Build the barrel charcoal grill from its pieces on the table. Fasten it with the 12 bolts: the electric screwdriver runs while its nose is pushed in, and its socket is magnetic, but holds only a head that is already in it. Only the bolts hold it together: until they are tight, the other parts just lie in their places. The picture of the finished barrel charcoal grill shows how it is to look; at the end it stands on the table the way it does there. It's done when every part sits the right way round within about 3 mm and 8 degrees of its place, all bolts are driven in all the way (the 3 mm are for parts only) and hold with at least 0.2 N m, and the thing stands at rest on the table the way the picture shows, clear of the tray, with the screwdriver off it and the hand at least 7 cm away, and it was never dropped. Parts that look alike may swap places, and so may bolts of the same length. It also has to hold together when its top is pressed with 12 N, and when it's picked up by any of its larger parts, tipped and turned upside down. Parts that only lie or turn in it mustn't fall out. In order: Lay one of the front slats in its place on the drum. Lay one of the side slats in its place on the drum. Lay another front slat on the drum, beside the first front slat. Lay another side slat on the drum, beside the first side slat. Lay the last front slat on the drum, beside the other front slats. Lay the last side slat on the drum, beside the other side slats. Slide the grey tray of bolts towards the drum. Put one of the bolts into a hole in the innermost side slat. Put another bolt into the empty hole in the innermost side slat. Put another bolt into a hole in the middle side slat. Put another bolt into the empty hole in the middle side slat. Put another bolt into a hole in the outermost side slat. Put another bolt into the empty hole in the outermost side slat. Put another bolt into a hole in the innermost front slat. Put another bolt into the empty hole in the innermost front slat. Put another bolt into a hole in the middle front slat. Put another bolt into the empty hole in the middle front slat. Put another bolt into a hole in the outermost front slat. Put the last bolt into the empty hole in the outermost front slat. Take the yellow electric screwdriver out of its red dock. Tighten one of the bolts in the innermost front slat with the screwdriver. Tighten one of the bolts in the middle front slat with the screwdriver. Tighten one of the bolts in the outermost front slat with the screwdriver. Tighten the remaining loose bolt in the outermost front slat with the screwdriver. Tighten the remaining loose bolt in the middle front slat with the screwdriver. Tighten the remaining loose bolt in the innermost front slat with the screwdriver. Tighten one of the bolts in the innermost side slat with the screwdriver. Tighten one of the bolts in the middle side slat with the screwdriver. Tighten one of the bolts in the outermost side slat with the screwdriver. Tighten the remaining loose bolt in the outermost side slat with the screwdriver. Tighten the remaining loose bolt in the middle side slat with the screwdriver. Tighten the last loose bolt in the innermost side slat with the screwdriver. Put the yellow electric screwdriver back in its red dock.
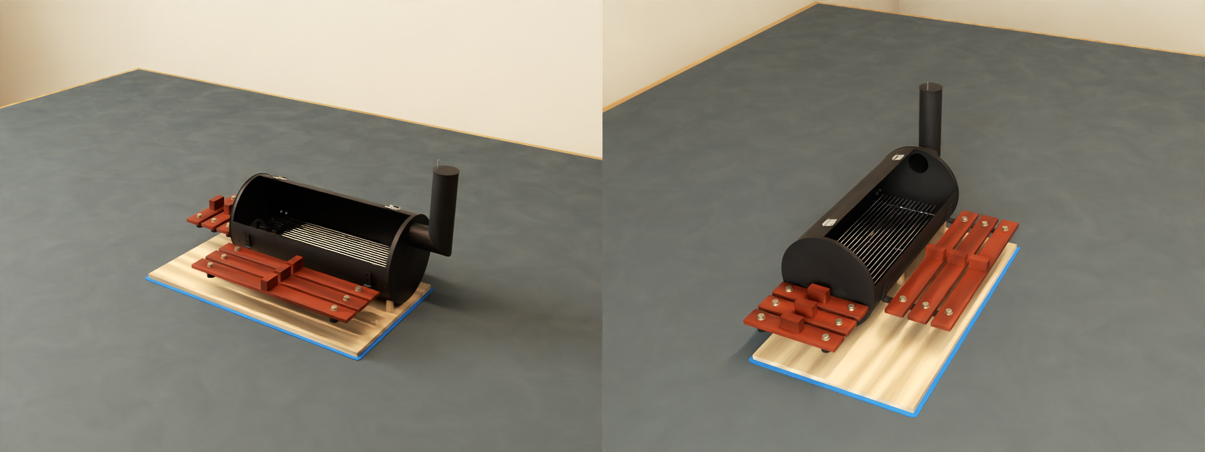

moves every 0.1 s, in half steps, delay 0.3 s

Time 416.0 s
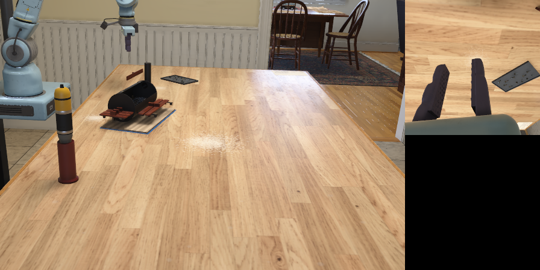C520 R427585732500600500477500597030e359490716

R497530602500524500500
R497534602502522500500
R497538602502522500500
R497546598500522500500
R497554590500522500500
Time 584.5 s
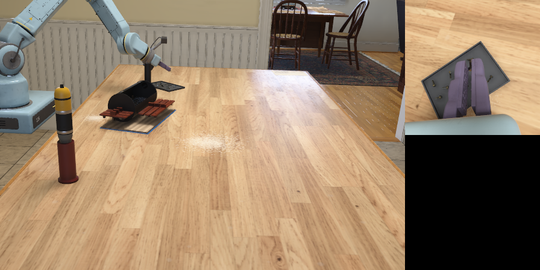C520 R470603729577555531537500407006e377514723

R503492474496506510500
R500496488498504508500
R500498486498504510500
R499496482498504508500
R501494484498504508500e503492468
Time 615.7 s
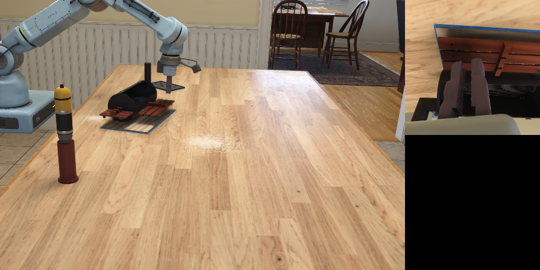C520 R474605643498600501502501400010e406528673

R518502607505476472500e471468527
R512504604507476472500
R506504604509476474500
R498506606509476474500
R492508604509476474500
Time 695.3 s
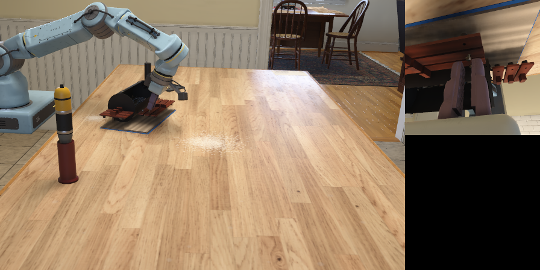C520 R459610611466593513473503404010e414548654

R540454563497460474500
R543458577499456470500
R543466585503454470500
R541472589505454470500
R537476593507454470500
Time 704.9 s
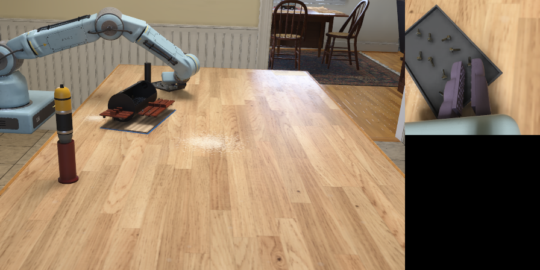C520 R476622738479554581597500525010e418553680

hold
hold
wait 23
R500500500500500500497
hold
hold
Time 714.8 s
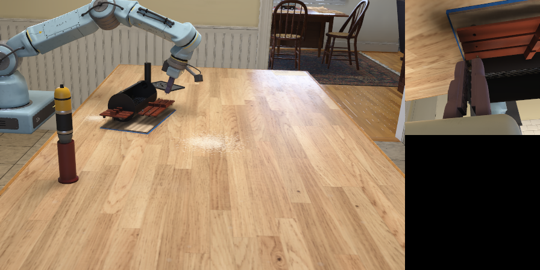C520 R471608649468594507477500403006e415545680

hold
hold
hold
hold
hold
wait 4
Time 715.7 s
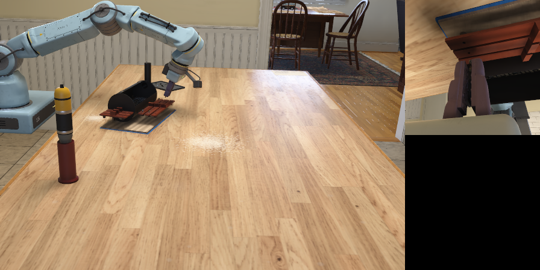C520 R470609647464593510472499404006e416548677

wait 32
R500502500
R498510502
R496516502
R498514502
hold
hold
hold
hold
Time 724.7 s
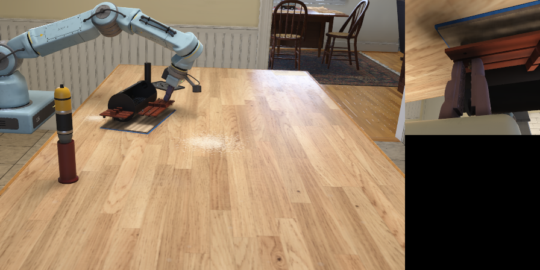C520 R470613647464593511472500404010e417549677

hold
hold
hold
hold
hold
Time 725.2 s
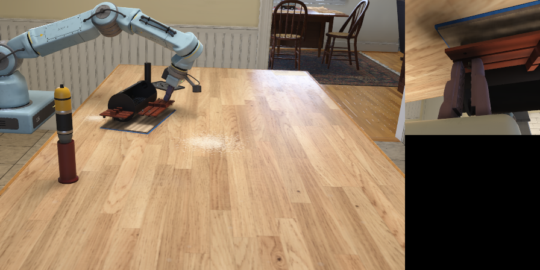C520 R470613647464593511472500404010e417549677

hold
hold
hold
hold
hold
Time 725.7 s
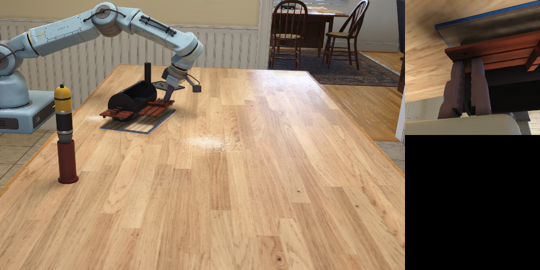C520 R470613647464593511472500404010e417549677

hold
hold
hold
hold
hold
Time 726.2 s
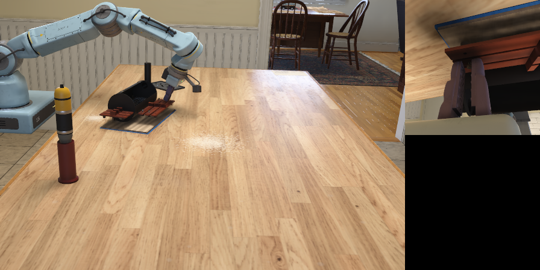C520 R470613647464593511472500404010e417549677

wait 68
R500496500
R498484498
R500478500500496498500
R504482506498492494500
R511486518498482488500
R517482533497470482500
R524480549497460476500
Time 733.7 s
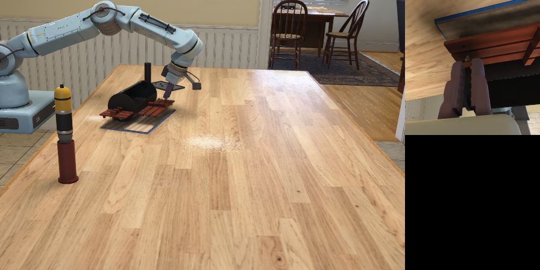C520 R470611647465593511473500404010e416548677

R528480565499452470500
R529484573501448466500
R527492575505448466500
R523500577507448468500
R519502579511448470500
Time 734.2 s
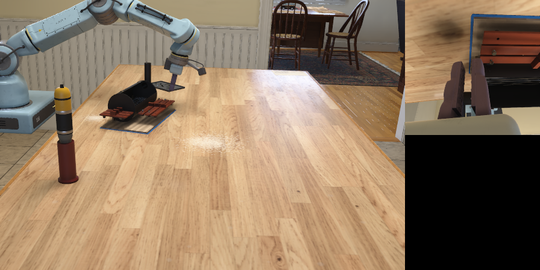C520 R475606658481598500503501400010e411539688

R515502586515446469500
R509502584517448471500
R503502584519448473500
R499504586523448477500
R493506582525448479500
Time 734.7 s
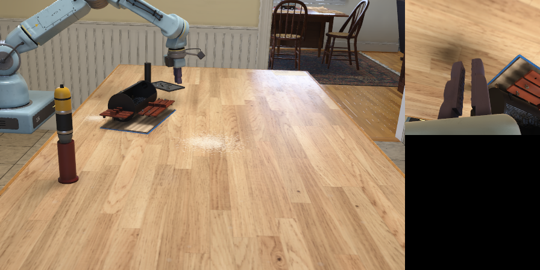C520 R481606682513599509556500417010e400524697

R487506582527448481500
R483508583530448485500
R479510583532448487500
R475510583532448491500
R471510581534446495500
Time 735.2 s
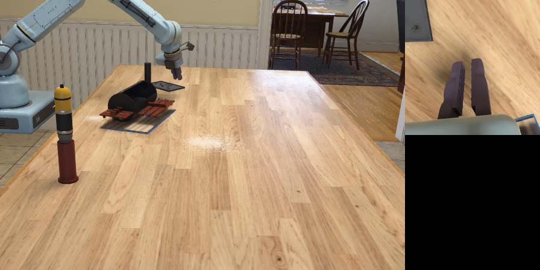C520 R479607706521589540589500454010e399520688

R467514577534446497500
R460518571534446501500
R458522561532450503500
R464524549528458505500
R471520537522466507500
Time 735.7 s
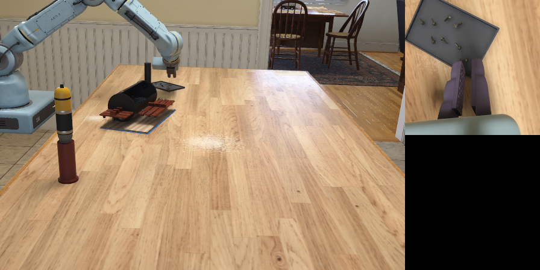C520 R472610726502573568600500497010e405527682

R481516525514476506500
R488510510508488504500
hold
hold
R500500500
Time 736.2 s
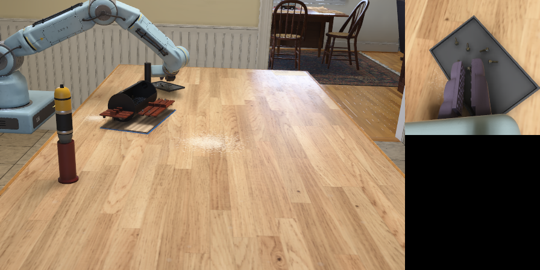C520 R464615739472556578594500533010e413541679

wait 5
R500500500500498500500
hold
hold
hold
hold
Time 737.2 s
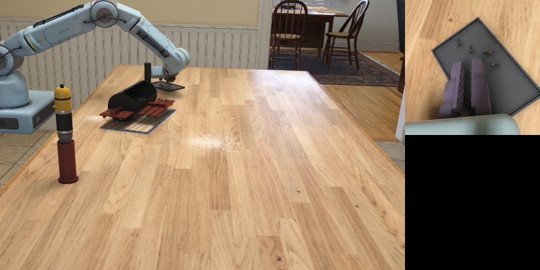C520 R463616739470554578593500536010e414542679

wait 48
R498506508
R489524528500498500500
R482538547500496500500
R483532541500496500500
R493514518
hold
hold
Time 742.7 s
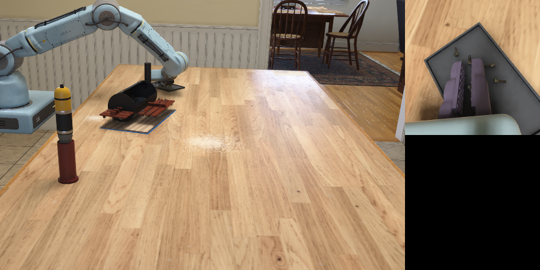C520 R460621746468554578593500538010e415545682

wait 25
R500500500500500500496
hold
hold
hold
R500500500500500500497
hold
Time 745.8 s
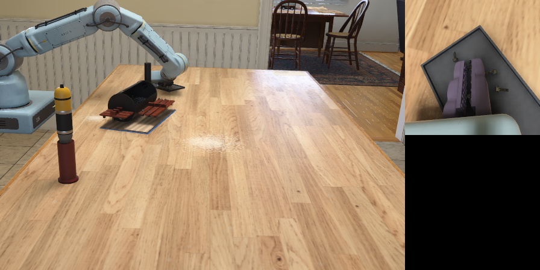C520 R460622747468554578593500538006e415546684

hold
hold
hold
hold
hold
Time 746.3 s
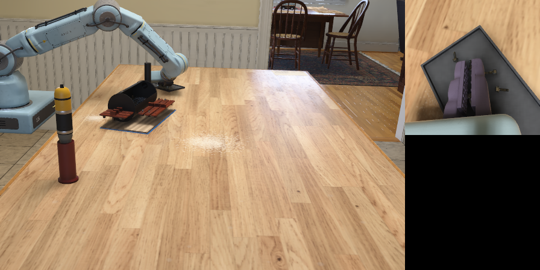C520 R460622747468554578593500538006e415546684

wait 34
R498492500
R498484498
R502480494498504498500
R508480488494508498500
R515470473488518496500
R523458457484528495500
R528450439480536495500
R535448423474542497500
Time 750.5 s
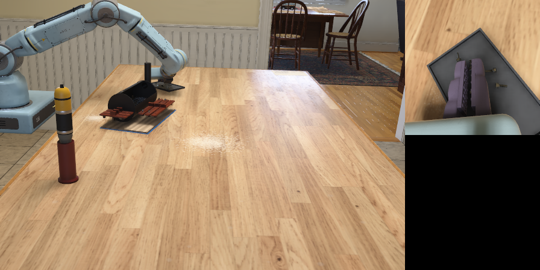C520 R460618745471556577594500535006e413541683

R535446413472546497500
R531450411472546499500
R527458405472546503500
R525468403472544505500
R525472401472544507500
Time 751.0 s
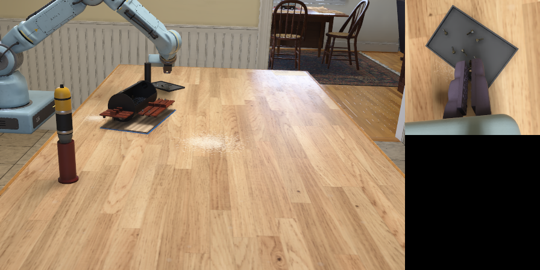C520 R469603725503574567600500496006e399519682

R521476399474544509500
R517480397474544511500
R512480392474546513500
R508484392477546517500
R508488392479544519500
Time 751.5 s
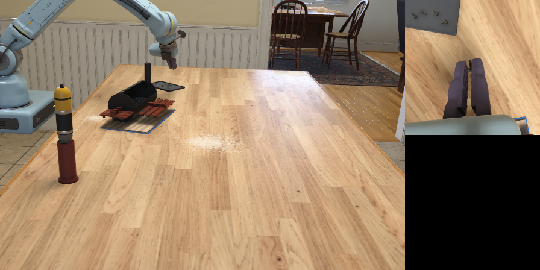C520 R475596701520588544591500459006e393513684

R506496388479546521500
R498502390481546521500
R494504392483544523500
R490506394485544525500
R488512392487546524500
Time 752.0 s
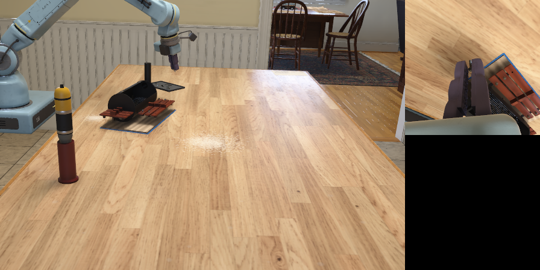C520 R478591671518597515565500424006e395515686

R486516396491544524500
R482522395493546526500
R479528399495546528500
R475536405497544528500
R473542411499544528500
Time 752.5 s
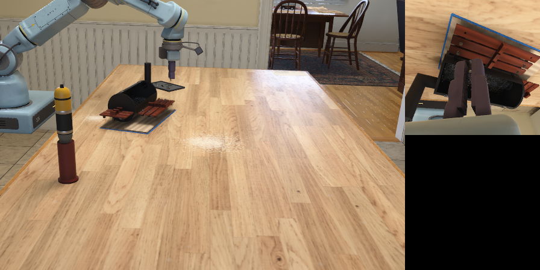C520 R474594638495600498523500403006e407530675

R471544421501542526500
R474544439503534522500
R481536459503526516500
R489526476502518510500
R494512490
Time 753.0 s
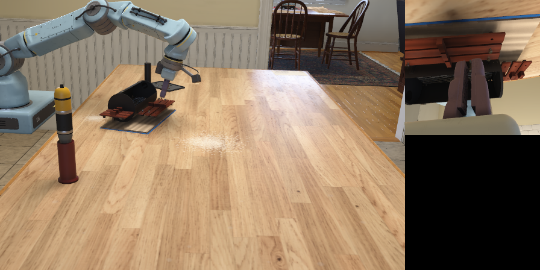C520 R468603616471596504485499401006e414547658

hold
R500500500500500500500
hold
hold
hold
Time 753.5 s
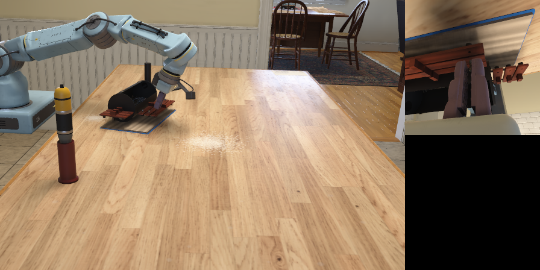C520 R465609610464593510472499404006e416555650

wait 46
R500502500
R500508500
R498516500
R498516500
hold
hold
hold
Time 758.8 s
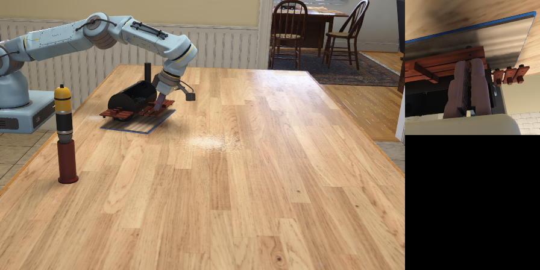C520 R465611609464593510472499404006e416556650

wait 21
R500504500
R500508500500500498500
R500508500
R500504500498500498500
hold
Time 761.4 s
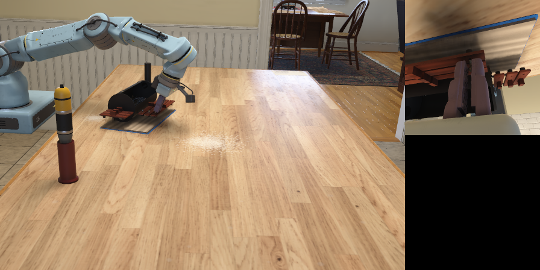C520 R465612609464593510472499404006e416556650

hold
hold
hold
hold
hold
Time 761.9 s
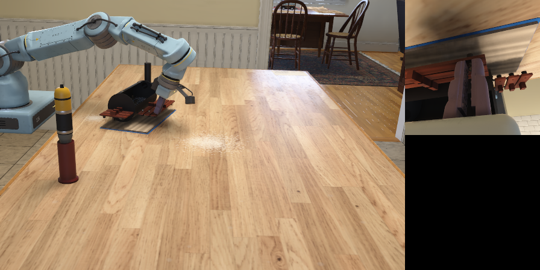C520 R465614610466593509471499404006e416556652

hold
hold
hold
hold
hold
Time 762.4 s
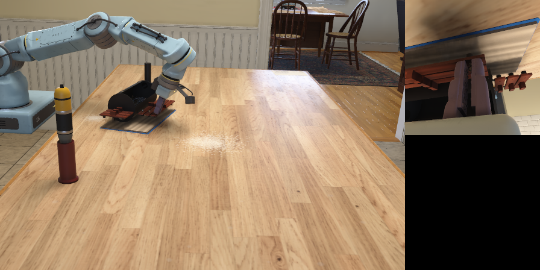C520 R465614609466593509472499404006e416556652

hold
hold
hold
hold
hold
hold
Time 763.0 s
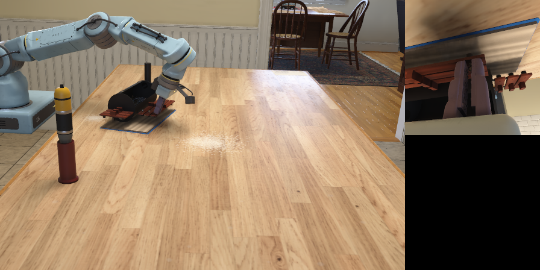C520 R465614609466593509472499404006e416556652

hold
hold
hold
hold
hold
R500500500500500500504
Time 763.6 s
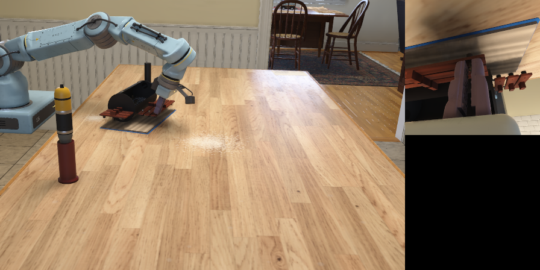C520 R465614609466593509472499404006e416556652

hold
hold
hold
hold
hold
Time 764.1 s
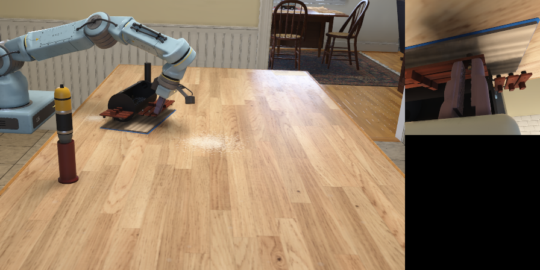C520 R465614609466593509472499404010e416556652

hold
hold
hold
hold
hold
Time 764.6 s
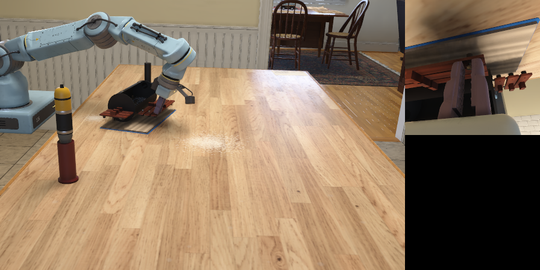C520 R465614609466593509472499404010e416556652

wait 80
R500492498
R500482498
R504480500500496498500
R512484508500490494500
R525482521498480490500
R539478535497470484500
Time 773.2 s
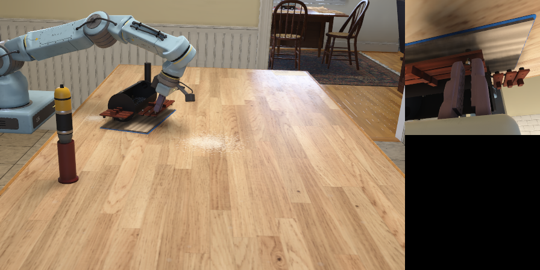C520 R465611609466594509472499404010e416555651

R554480550497460476500
R564484564499452472500
R567490576503450472500
R565494582505448470500
R559496588507446470500
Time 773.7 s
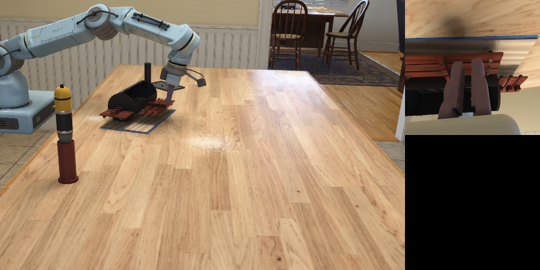C520 R475606618480598500499499400010e415549658

R555498590509448472500
R549500590513450474500
R539500595517448475500
R529500599519448475500
R522506603521448477500
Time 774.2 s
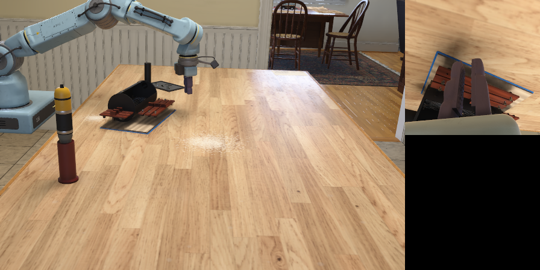C520 R492605642507600503547499412010e414542670

R512508608523446481500
R502508606525448483500
R494508604528448485500
R485508603528448487500
R477510601528448491500
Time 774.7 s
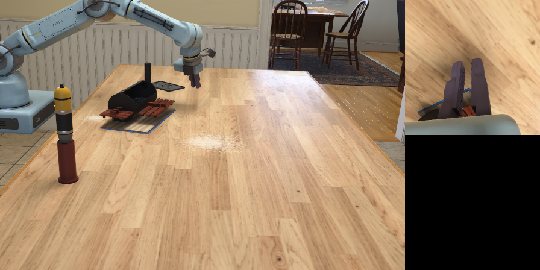C520 R498606670519594529584500445010e411537673

R469510599530446495500
R461510595530446499500
R455512594530448501500
R447512592530448503500
R441518588530448507500
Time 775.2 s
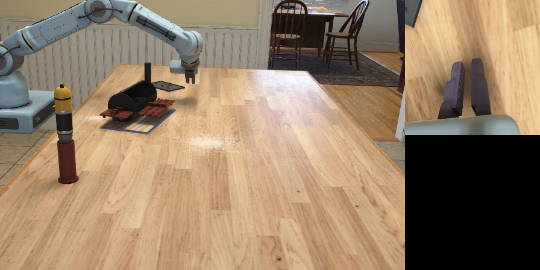C520 R492609698505580559600500492010e412539672

R443518576528450509500
R448518564524456509500
R460518545516468509500
R475514529510480508500
R486510512506488504500
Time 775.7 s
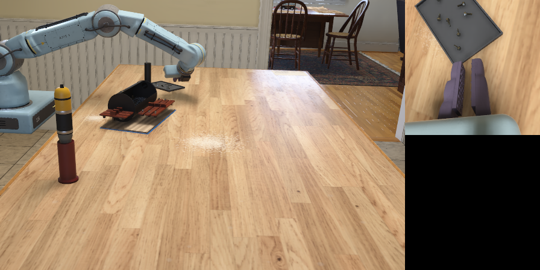C520 R477613721469561573592499539010e417550674

hold
hold
hold
hold
hold
hold
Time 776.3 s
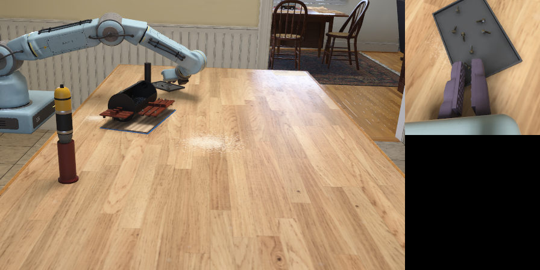C520 R472615727457554572586500552010e420557677

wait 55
R500502504
R492512514
R483528531
R479536537
R483528529500502500500
R490514512
hold
